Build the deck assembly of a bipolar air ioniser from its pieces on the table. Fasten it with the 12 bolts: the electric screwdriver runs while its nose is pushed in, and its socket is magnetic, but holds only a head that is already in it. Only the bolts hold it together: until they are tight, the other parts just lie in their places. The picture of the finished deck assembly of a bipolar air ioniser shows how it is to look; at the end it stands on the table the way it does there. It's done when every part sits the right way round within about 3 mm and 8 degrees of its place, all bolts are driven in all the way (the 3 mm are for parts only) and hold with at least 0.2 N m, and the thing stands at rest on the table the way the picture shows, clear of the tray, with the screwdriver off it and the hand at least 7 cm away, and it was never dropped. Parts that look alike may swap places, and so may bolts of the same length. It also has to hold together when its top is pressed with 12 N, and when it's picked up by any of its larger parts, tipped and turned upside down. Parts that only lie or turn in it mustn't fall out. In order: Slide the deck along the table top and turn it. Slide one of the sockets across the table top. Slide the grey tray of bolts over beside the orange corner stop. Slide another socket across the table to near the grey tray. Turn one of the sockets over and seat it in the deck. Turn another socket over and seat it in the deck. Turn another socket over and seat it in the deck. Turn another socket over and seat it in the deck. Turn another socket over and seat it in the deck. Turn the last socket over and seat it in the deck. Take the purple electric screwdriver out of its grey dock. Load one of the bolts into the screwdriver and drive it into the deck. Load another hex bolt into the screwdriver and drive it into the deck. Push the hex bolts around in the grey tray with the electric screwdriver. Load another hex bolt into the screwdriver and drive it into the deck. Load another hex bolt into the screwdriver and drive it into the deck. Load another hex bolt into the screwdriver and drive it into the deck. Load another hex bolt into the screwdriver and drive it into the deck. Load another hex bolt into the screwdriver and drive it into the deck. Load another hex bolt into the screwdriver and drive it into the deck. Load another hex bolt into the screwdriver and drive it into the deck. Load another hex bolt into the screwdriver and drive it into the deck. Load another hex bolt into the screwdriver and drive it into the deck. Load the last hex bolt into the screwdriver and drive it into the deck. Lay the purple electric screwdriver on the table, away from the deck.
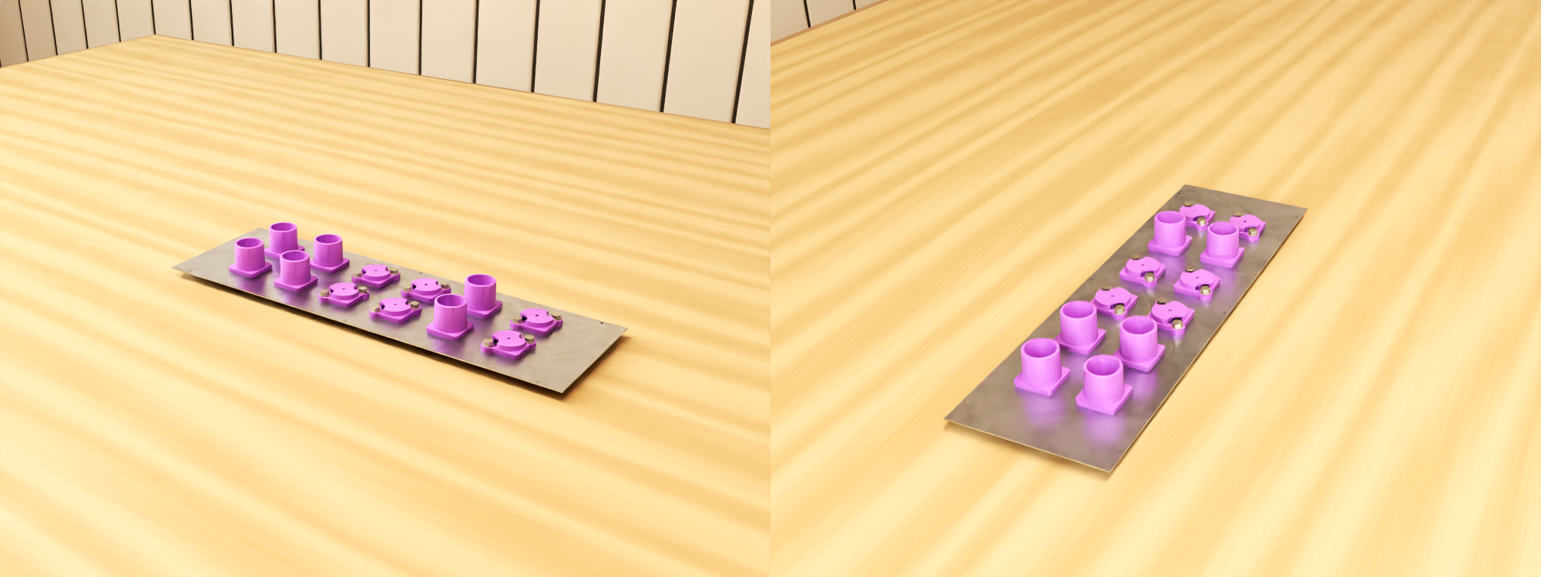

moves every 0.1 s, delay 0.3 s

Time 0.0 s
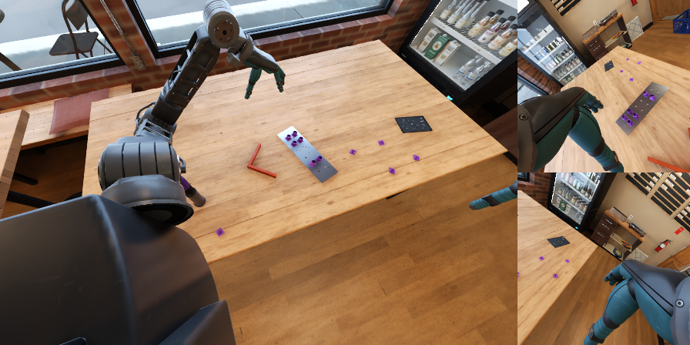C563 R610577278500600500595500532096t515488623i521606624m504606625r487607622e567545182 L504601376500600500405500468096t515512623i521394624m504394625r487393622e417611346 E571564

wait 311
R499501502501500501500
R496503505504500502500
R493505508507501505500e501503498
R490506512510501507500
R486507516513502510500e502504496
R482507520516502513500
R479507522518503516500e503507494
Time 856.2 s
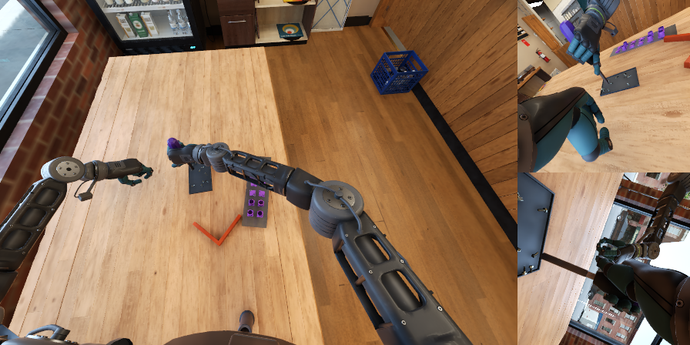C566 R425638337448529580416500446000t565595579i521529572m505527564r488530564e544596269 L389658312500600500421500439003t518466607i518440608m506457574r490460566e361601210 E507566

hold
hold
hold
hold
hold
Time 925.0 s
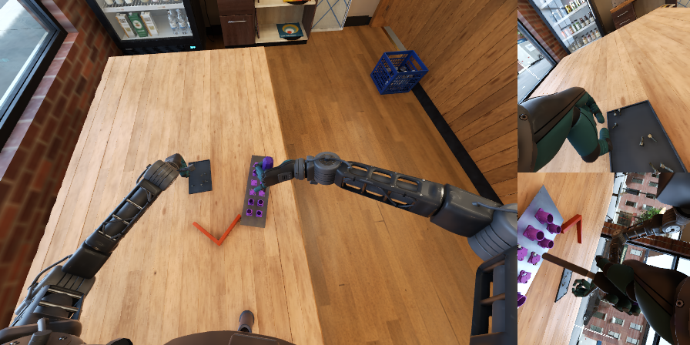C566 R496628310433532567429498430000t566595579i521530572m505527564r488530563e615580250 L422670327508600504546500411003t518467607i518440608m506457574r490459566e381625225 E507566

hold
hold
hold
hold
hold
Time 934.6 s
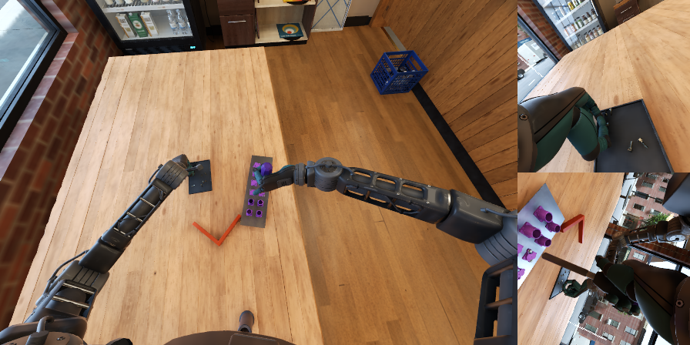C566 R498629315432529568429500429000t566595579i521530572m505527564r488530563e618582255 L428677336508600504548500412000t518462606i519449607m507456567r490459558e388630233 E507566

Lr499499499
L500498499500501500500m500499499
L500488499500503499500
L501477499500506497500r500499500
L502479498500512494500
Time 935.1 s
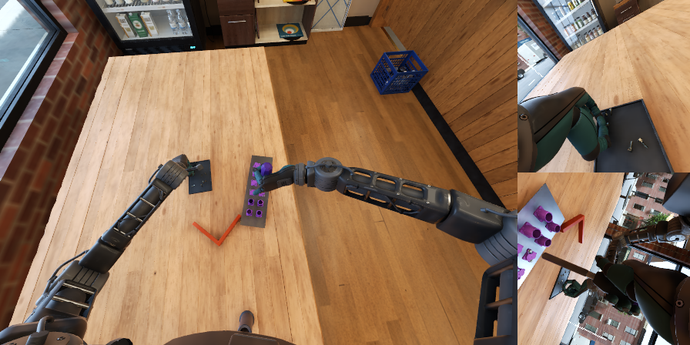C566 R498629315432529568429500429000t566595579i521530572m505527564r488530563e618582255 L428677335507600504547500412000t518462606i519449607m507455563r489458556e388630233 E507566

L502488496500519491500
L503493494499522490500
L504494494499522490500t500494498
L504494496500522490500
L504495496500523489500
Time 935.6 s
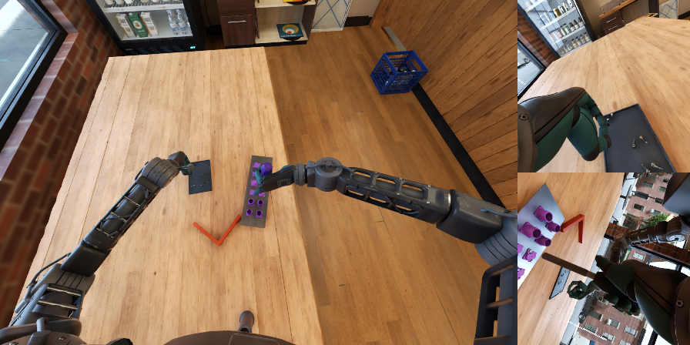C566 R498629315432529568429500429000t566595579i521530572m505527564r488530563e618582255 L429670334518598501527496404000t518462606i519449607m507455563r489457556e379623231 E507566

L503495496499522489500t500495497i501505497
R498498500500500500500 L502495496499521488500
R487490502502499505500 L503495496498521487500
R473482504504499510500 L503495496496520486500
R462480505505499512500 L503496495493518485500
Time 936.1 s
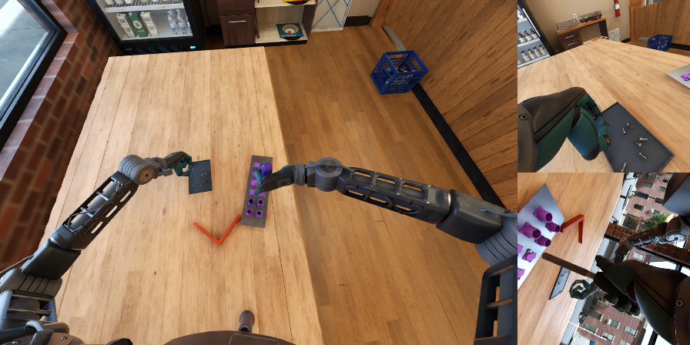C566 R496627309433529568429500429000t566595579i521530572m505527564r488530563e616580249 L430665325534593488484493401000t518461606i519449608m507455563r489457556e369611225 E507566

R455481506505498514500 L505496494491516484500
R451488507505498514500 L506496494489513483500
R449495508506498513500 L506497494487511483500
R449499507506499512500 L506498493484508484500
R450502507505499512500 L506498494482506484500
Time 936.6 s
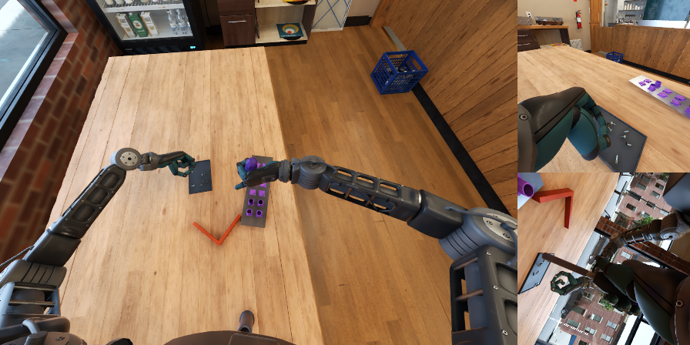C566 R477617311426509567432492427000t566595579i521530572m505527564r488530563e603598254 L432662321551579464451492413000t518461606i519449608m507455563r489457556e374615232 E507566

R455504507504499510500 L505499494481504484500
R461505506503499507500 L505499494481503485500
R470507505502500504500 L505499494483503486500
R480508504 L505500495485503488500
R490505502 L503500497490502493500
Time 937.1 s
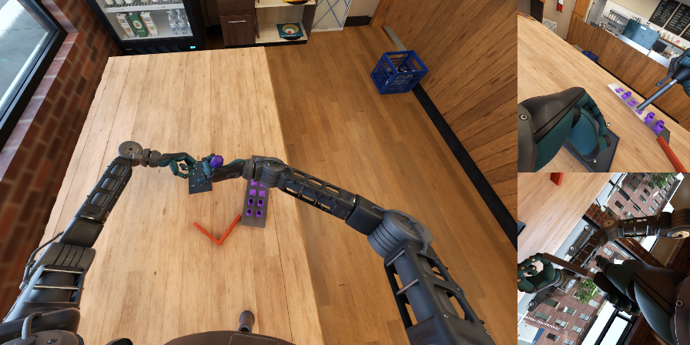C566 R451617316425487565437485424000t566595579i521530572m505527564r488529563e576615256 L436660316564545438437484424000t517461606i519449608m507455563r489457556e383621241 E507566

hold
R500500500 L500500500
R500500500
hold
hold
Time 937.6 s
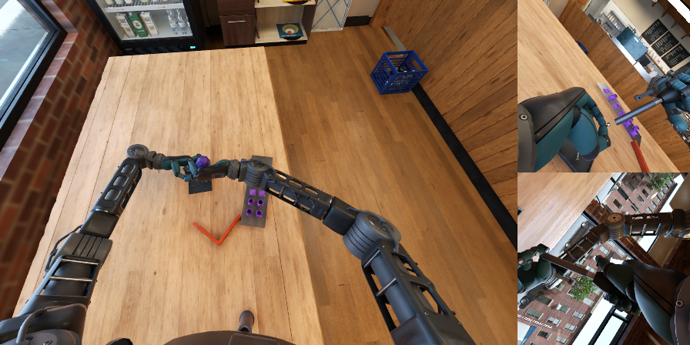C566 R444620317426484565437484424000t566595579i521530572m505527564r488529563e570617256 L438658314567523429432480429000t517461606i519449608m507455563r489457556e388622245 E507566

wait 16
Li501506497
hold
hold
hold
hold
hold
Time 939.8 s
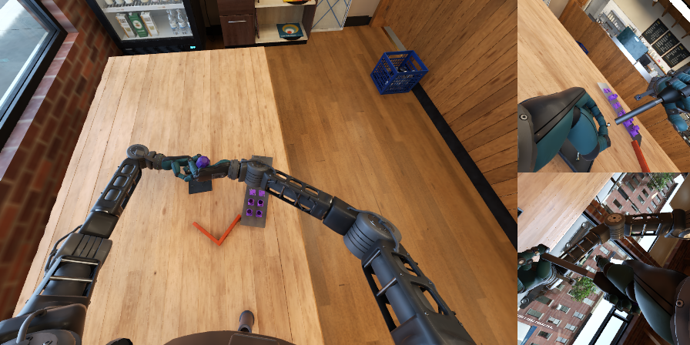C566 R444620317426484565437484424000t566595579i521530572m505527564r488529563e570617256 L438658314567523429432480429000t517461606i519449608m507455563r489457556e388622245 E507566

hold
hold
hold
hold
Li501505496
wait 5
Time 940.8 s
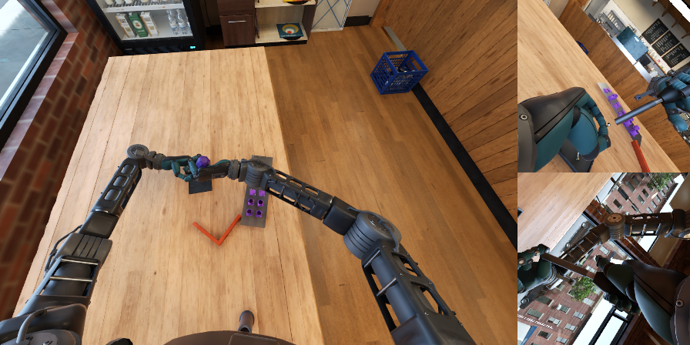C566 R444620317426484565437484424000t566595579i521530572m505527564r488529563e570617256 L438658314567523429432480429000t517461606i519449608m507455563r489457556e388622245 E507566

R499501501 L500500501503500500500
R499502502 L500499501507501501500
R498503502 L500498501510503502500
R498503502 L500498501512503502500
R499502501 L500499502509502502500
R500501501 L500500501504501501500
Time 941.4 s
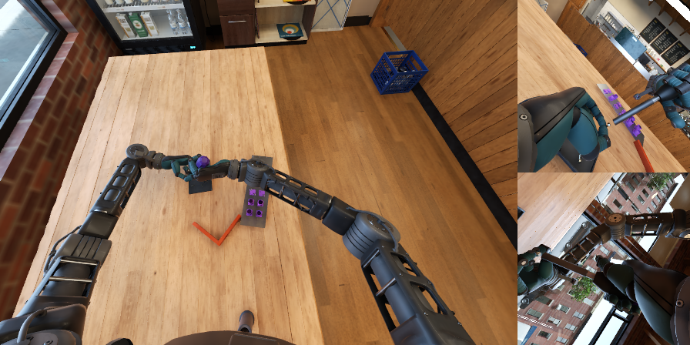C566 R443621317426484565437484424000t566595579i521530572m505527564r488529563e569617256 L438658314565530431431486429000t517461606i519449608m507455563r489457556e387622244 E507566

hold
hold
hold
hold
hold
L500500500
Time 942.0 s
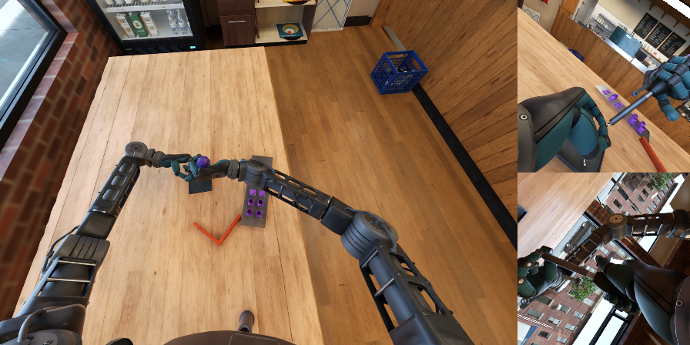C566 R443621318426484565437484424000t566595579i521530572m505527564r488529563e568617256 L438658315563537432430491429000t517461606i519449608m507455563r489457556e386622244 E507566

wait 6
R499500501 L500500500500499500500
R499501501
Lt500496498
R499500500
R499500500
R499501500
R499501501
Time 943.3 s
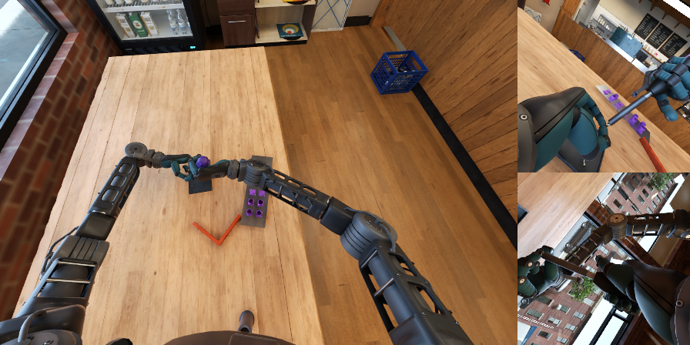C566 R443622318426484565437484424000t566595579i521530572m505527564r488529563e568618256 L438659315564537433430491429000t517461606i519449608m507455563r489457556e386622243 E507566

hold
Lt501495498
L500499500501499500500
R500501500 L500499499502497499500
L499501499502495499500t501495497i501504498
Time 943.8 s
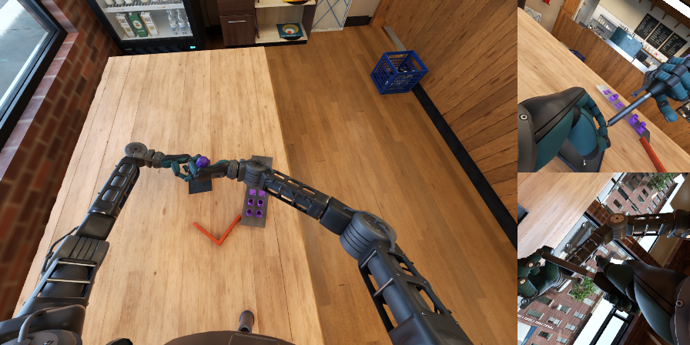C566 R443622318425484565437484424000t566595579i521530572m505527564r488529563e568617256 L438659315564537433430491429000t517462606i519449607m507455563r489457556e386622244 E507566

L499502499502495499500
Lt501495498
L500500501500501500500
R499499502 L500500501499504501500
R499499501 L501500501498505501500
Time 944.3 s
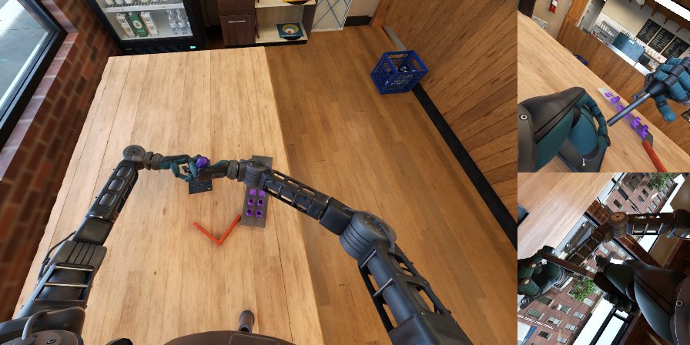C566 R443623318426484565437484424000t566595579i521530572m505527564r488529563e567618256 L438659314569538438435494424000t517460606i520450607m507455563r489457556e385623240 E507566

L501500501497505501500
R500500499 L501500501497505501500
R501501500 L500500501497505501500
L500500501498505501500
R501499501 L500500501498504501500
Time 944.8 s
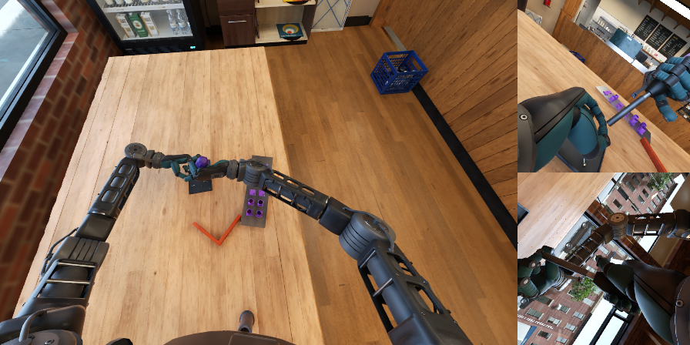C566 R442623318426484565437484424000t566595579i521530572m505527564r488529563e567618256 L438659315563537431429490430000t517460606i520450607m507455563r489457556e387622245 E507566

hold
R500498501 L500500500500501500500
hold
R500498500
R500497500
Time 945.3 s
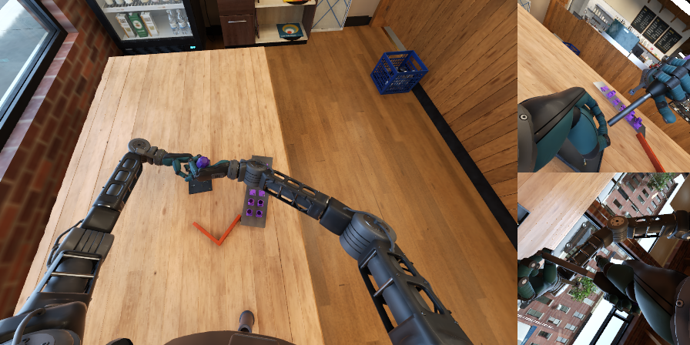C566 R443623318426484565437484424000t566595579i521530572m505527564r488529563e568618256 L438659315558535427425487435000t517460606i520450607m507455563r489457556e389621248 E507566

R501496500
R502495499
R503495499
R502494500
R502495500
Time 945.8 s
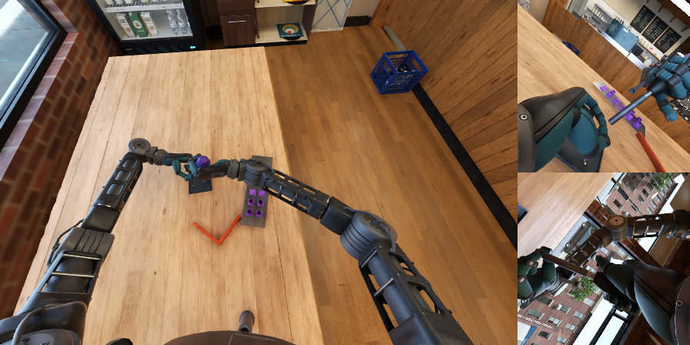C566 R443621318426484565437484424000t566595579i521530572m505527564r488529563e568617256 L438659315558535427425488435000t517460606i520450607m507455563r489457556e389621248 E507566

hold
hold
hold
hold
hold
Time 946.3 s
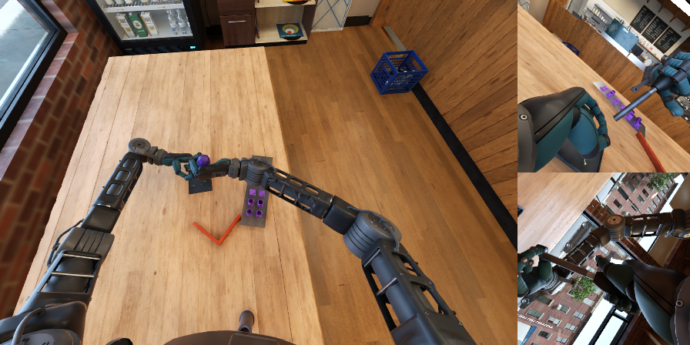C566 R444619318426484565437484424000t566595579i521530572m505527564r488529563e570617256 L438659315558535427425488435000t517460606i520450607m507455563r489457556e389621248 E507566

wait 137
R500497501 L494499502502501501500t501496498i500503498m500500501r500501501
R500493501e503494504 L486497504504503501500t500500499i499498500m500501505r500502504
R501485500498500496500 L486495506509507503500t501505500i499492500m499499507r500502507
R504476500495501490500 L496496506514511505500t500506501i498491501m499501509
R517480498494501487500 L504496506517513505500t500505501i499493501r500501505
R534497495495501488500 L507497506518514505500m500501504r501501504
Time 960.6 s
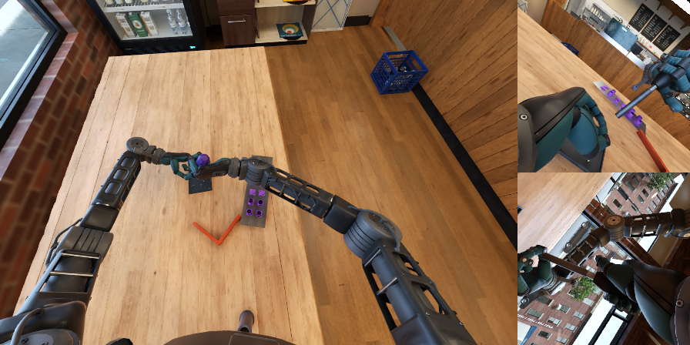C566 R444618318425485565437484424000t566595579i521530572m505527564r488529563e572614258 L434658316555539427423490437000t517460606i519448607m507456566r490458559e388619251 E507566

R545510492495502489500 L507497505518514505500
R547513491495501490500 L507497503518514505500r500500501
R547513492496501491500 L506497504518514505500
R547514492496501491500 L505498505518514505500
R547514492496501490500 L505500504517515504500e498494504
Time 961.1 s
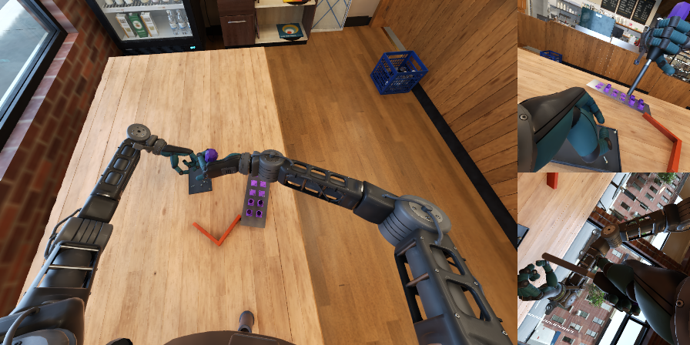C566 R462617321426506567432491427000t566595579i521530572m505527564r488529563e595599266 L437659324532567433410499456003t517466607i518440608m506457574r490460566e391618260 E507566

R547514493496500490500 L506502504517515503500
R545514495496500491500 L506503505516516502500
R542513495496501492500 L506506505515517501500
R530509495497501494500 L505509504514518500500
R513504498 L505512504514518499500
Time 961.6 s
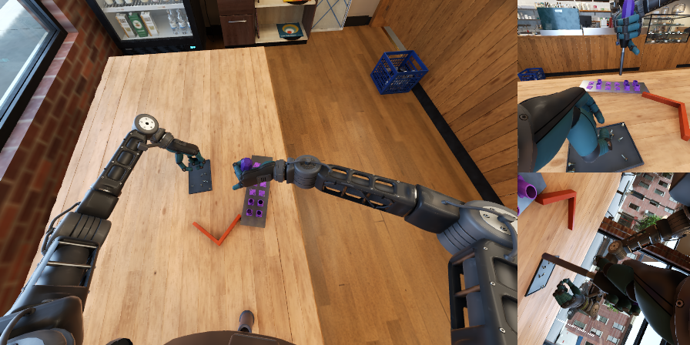C566 R485624311430523568430498429000t566595579i521530572m505527564r488529563e611584252 L437658322510588453402503483003t517466607i518440608m506457574r490460566e389614257 E507566

L504514505514518499500
R499500501 L503517505514519499500
L504518504513518499500
L504518503512515499500
L503512502508510500500
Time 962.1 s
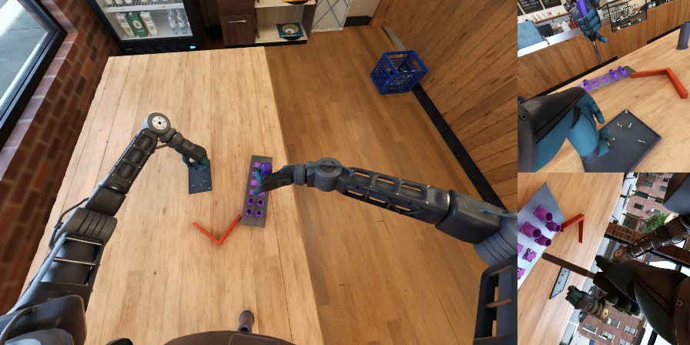C566 R495627309433529568429500430000t566595579i521530572m505527564r488529563e616581249 L439664325499597477402503518003t517466607i518440608m506457574r490460566e393615260 E507566

L501505501503505500500
hold
hold
hold
hold
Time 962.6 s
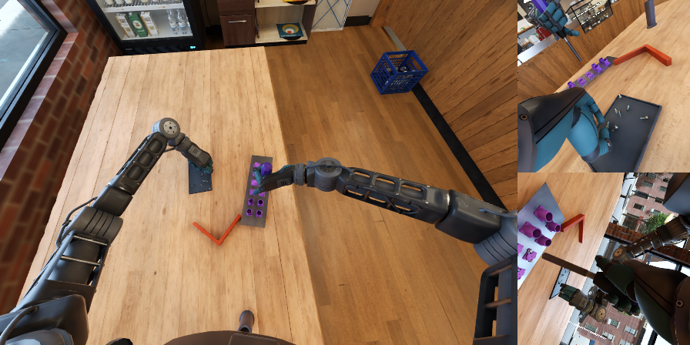C566 R496627309433529568429500430000t566595579i521530572m505527564r488529563e616581249 L441671327497600492407500538003t517466607i518440608m506457574r490460566e394616260 E507566

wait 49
L499501499
L498502497
L498502496
L498502496
L498503496
L498503496
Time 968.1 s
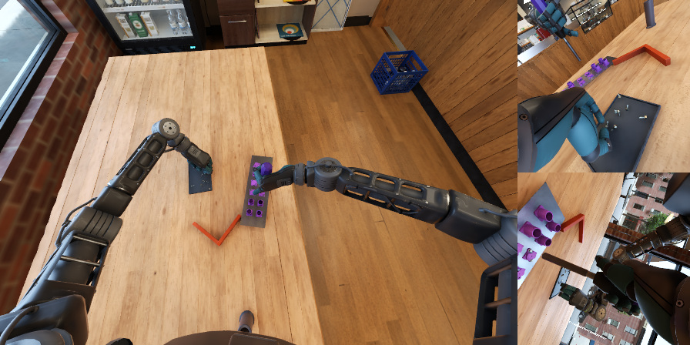C566 R496627309433529568429500430000t566595579i521530572m505527564r488529563e616581249 L440672326497600491407500537003t517466607i518440608m506457574r490460566e393616259 E507566

L498504496
L498504497
L499505499
L500505501
L500504501
